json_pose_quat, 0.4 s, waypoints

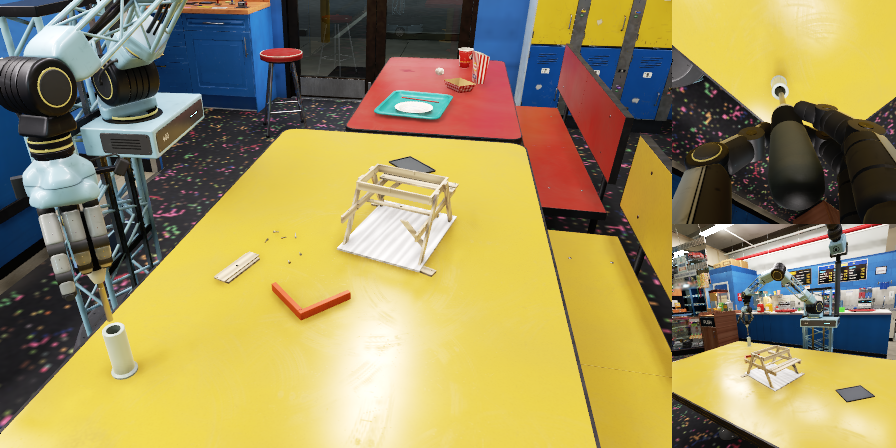R 306 -671 265, 3 -6 -100, 61 -79 7, 21, tips 0 -21 175, 30 19 177, 0 24 178, -30 95 176. Base. Camera 826 -1326 729, -12 86 -49, 99 14 -1
{"arm": {"position": [0.306, -0.671, 0.265], "rotation": [0.034, 0.946, 0.324, 0.005], "gripper": 0.021, "thumb": [0.000, -0.021, 0.175], "index": [0.030, 0.019, 0.177], "middle": [0.000, 0.024, 0.178], "ring": [-0.030, 0.095, 0.176]}, "base": [0.000, 0.000, 0.000]}

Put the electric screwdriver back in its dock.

{"arm": {"position": [0.305, -0.671, 0.257], "rotation": [0.034, 0.946, 0.324, 0.006], "gripper": 0.007, "thumb": [0.000, 0.002, 0.164], "index": [0.030, -0.001, 0.169], "middle": [0.000, 0.005, 0.171]}}
